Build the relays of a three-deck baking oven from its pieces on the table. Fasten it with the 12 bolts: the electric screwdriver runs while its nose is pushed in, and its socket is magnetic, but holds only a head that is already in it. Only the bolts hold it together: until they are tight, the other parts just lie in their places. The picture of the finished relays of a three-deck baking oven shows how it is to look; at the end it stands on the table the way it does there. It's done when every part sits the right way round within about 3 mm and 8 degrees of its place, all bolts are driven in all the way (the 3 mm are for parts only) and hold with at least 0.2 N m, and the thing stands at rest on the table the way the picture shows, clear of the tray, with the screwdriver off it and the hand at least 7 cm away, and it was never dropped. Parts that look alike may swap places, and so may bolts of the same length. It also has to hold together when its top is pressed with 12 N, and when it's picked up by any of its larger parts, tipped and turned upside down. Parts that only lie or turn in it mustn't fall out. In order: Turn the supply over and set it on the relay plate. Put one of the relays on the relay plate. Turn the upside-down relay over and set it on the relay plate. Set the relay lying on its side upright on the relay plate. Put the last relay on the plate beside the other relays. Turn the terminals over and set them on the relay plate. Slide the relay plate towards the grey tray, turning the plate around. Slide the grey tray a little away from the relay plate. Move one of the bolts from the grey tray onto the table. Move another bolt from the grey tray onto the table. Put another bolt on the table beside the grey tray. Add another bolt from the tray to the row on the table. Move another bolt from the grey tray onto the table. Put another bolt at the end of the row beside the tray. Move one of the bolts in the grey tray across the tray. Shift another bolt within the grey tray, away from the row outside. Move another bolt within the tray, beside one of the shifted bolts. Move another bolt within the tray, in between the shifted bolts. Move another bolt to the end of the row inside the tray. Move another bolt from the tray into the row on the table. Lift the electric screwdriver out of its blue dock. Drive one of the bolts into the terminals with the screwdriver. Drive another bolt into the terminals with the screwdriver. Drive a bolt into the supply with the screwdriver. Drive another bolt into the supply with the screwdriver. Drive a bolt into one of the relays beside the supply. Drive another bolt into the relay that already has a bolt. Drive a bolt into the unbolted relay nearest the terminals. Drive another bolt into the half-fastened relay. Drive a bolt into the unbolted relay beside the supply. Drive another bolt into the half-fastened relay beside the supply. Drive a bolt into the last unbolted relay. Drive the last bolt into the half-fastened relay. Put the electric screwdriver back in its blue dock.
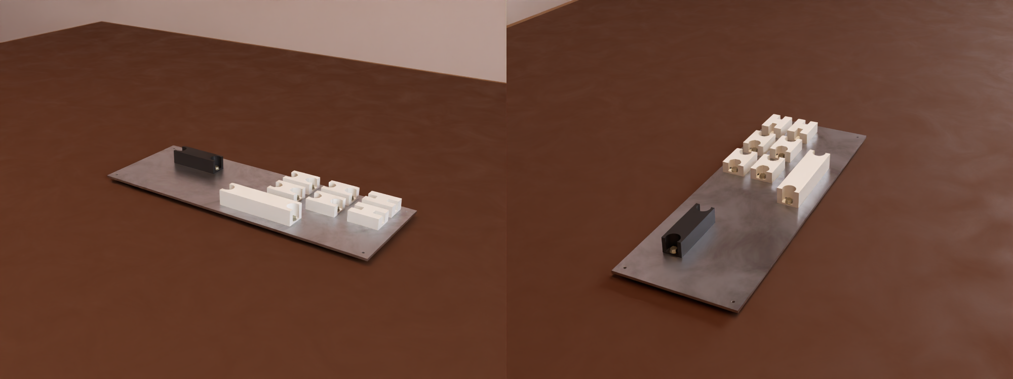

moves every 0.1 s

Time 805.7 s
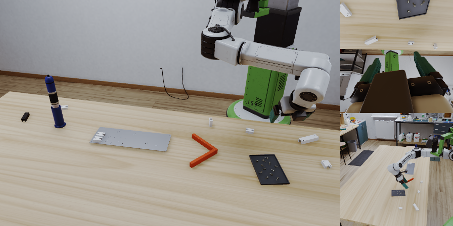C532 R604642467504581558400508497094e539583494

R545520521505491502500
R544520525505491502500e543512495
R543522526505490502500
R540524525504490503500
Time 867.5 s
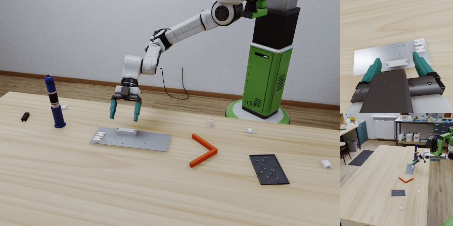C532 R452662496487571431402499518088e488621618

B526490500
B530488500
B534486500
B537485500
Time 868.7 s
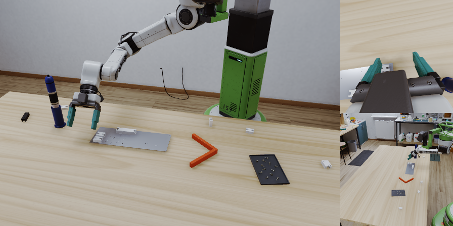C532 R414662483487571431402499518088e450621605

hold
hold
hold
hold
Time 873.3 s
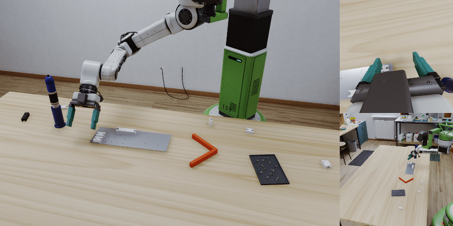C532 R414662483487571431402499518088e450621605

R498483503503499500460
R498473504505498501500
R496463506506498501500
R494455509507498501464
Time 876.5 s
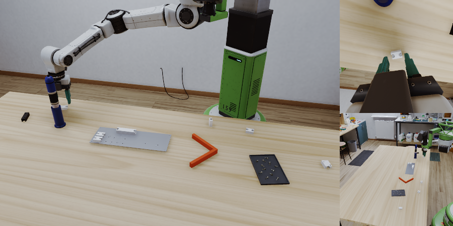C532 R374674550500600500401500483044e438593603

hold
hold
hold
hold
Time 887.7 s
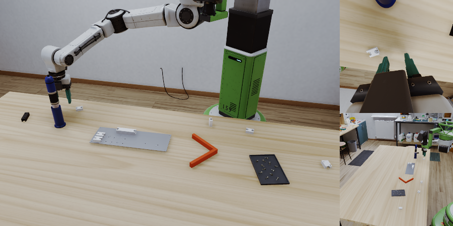C532 R376673549500600501402500482044e438592604

R528496496500493500500
R534499495500492500500
R532504496500493500500
R525507498500494500500e505501512
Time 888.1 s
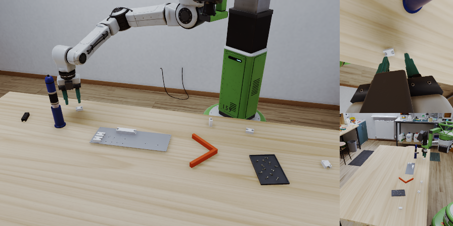C532 R388672548499600500404500472044e442592612

R515506498
R507504499
hold
hold
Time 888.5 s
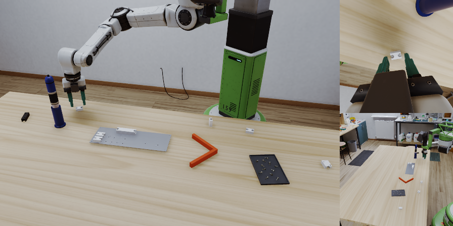C532 R392674547499600500405500469044e442593613

hold
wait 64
R500500500
R500502500
R501506500500499500500
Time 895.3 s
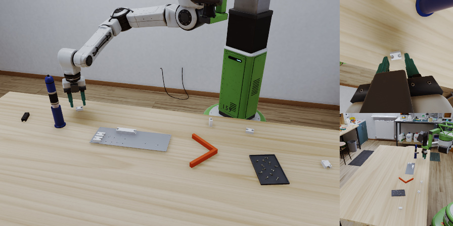C532 R392675547500600500405500469044e442593613

R501510500
R501513500
R501511499
R501507499
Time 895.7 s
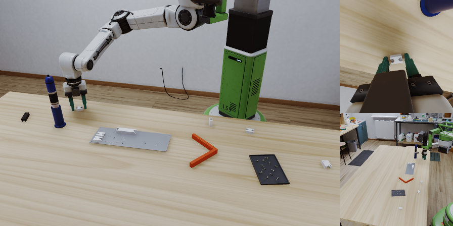C532 R393680547500600501405500469044e442596612

R501503500
hold
hold
R500499500499500500476
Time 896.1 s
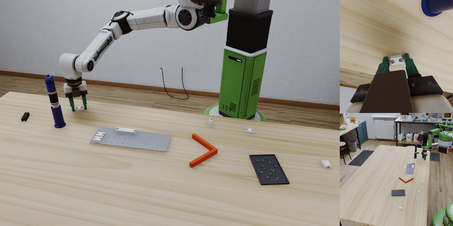C532 R393680547500600500405500469044e443596612

hold
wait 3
R500500500
hold
hold
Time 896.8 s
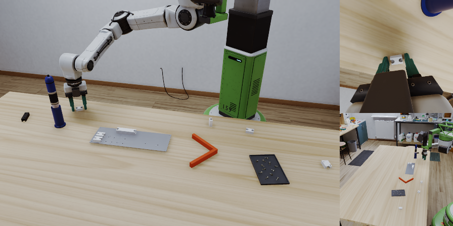C532 R393680547500600500405500469040e443596613

hold
hold
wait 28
R500499500
R500497500
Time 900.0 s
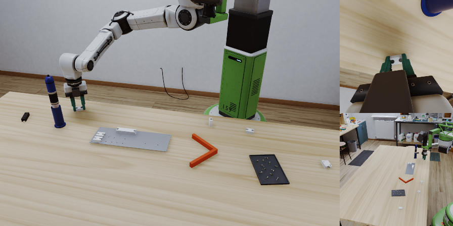C532 R393680547500600500405500469031e443596613

R501495499
R504491496500501500500
R507487492501502500500
R513484484501504500500e496490496
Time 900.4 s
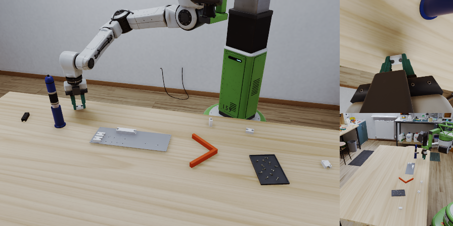C532 R394677545499600500405500470031e443595613

R519483476500506499500
R525484468500507499500
R529487462500508500500
R531491459500509500500e491502479
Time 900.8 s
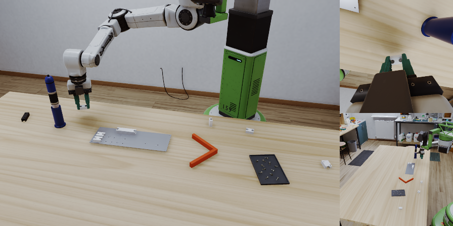C532 R404670532500600500402500480031e440593608

R531495457500510500500
R531497455500510500500
R532498455500510500500e491507468
R532499456499509500500
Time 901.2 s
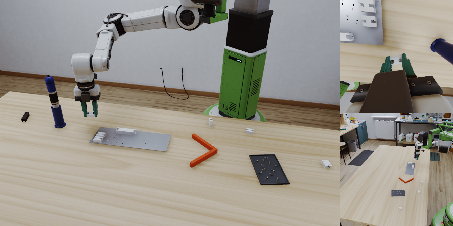C532 R417669514500600501400500494031e436595596

R531500456499509500500
R531502457500510500500e495509462
R530503459500510500500
R528507462500508500500
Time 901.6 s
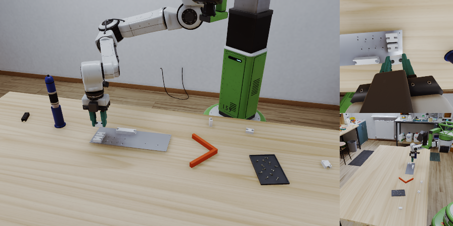C532 R430669495500600501400499508031e433599580

R525509466499507500500
R520509473499506500500e501509473
R514509481500505500500
R507507490
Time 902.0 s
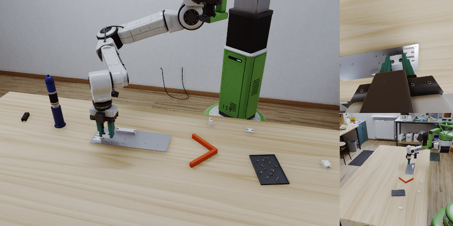C532 R438673484500600501402499517031e434604569

R503504496
hold
hold
R500500500
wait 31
R500501500
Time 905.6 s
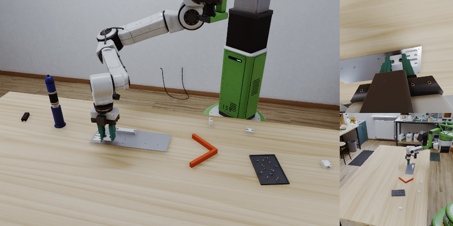C532 R439675482500600500402500518031e434605567

R500503499499500500500
R500506499
R500506500
R500505500
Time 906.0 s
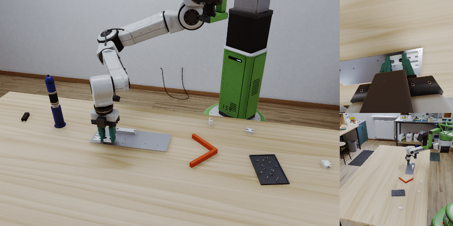C532 R439677482500600500402500518031e435606567

R500504500
R501503500
R501502500
R501502500
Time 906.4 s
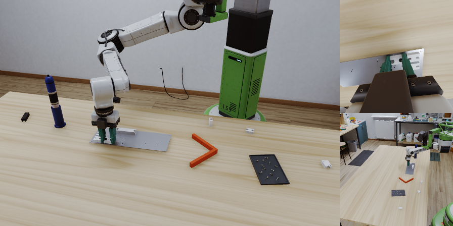C532 R439678482500600500402500518031e435607567

R500502499
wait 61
R500502499500500500515
R500502499500500500505
hold
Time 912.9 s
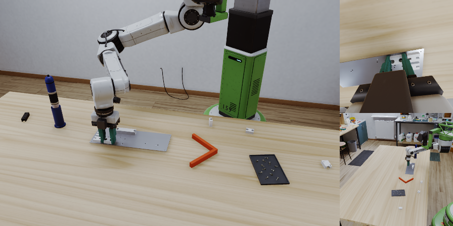C532 R439678482500600500402499518031e435607567

hold
hold
R500500500
hold
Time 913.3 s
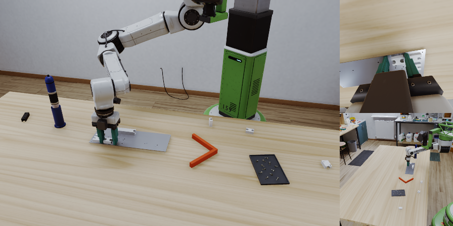C532 R439679482500600500402500518045e435607567

hold
hold
R500498501
R500495501
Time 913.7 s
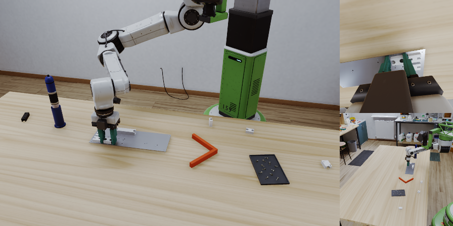C532 R439679482500600500402500518036e435607567

R500486501
R500478500
R500471500e495483501
R501469500
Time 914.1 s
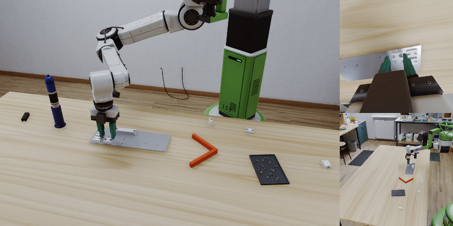C532 R439671482499600500402499518036e434603568

R501474500
R500483500
R499490500
hold
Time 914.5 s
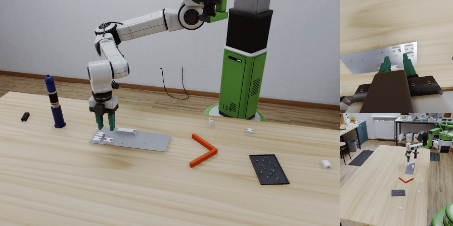C532 R439662482499600500402499518036e432599568

hold
hold
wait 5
B499502500
B494509500
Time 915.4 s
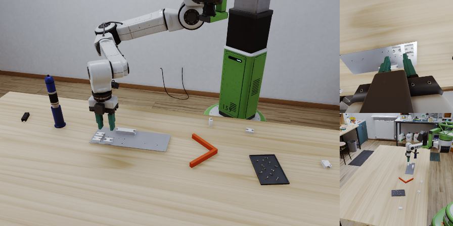C532 R439662482500600500402500518036e433598568

B487520500
B483528500
B481530500
B483526500
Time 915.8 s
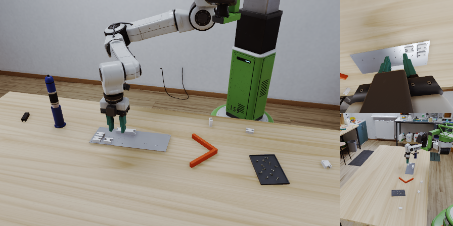C532 R452662478500600500402500518036e445598564

B488518500
B495509500
hold
hold
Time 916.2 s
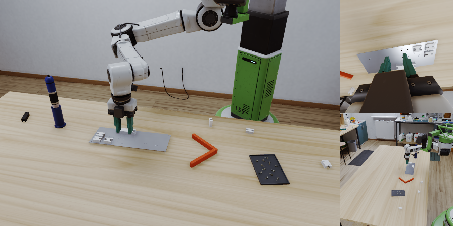C532 R457662477499600500402499518036e450598562

hold
hold
hold
hold
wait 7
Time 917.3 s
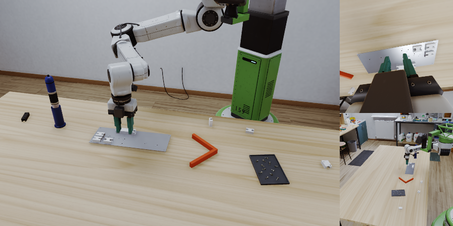C532 R457662477500600500402500518036e451598562

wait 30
R502500500500500500508
R507500499500498499500
R514499498500496498500
R524499497500493497500
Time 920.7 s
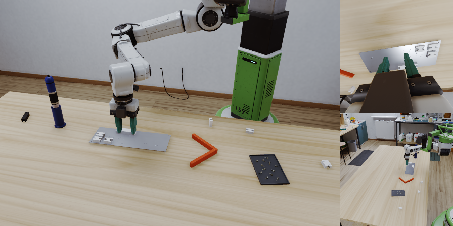C532 R460662476501600500401501515044e451599562

R534500496499491496500
R544501494499488495500
R550501492499486494500e503506484
R553501492499485493500
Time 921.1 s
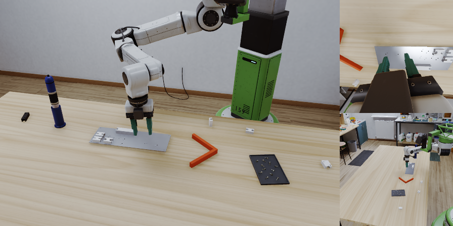C532 R478663473508600499400508499044e452602557

R553500493499485493500
R554499493498486493500
R555499493498486493500e506508478
R555499492497486493500
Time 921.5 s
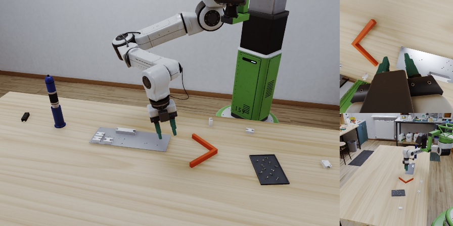C532 R500662470518598500404517477044e454605549

R554500492497485493500
R554500493497485493500
R553500494496486493500
R553500494496486493500
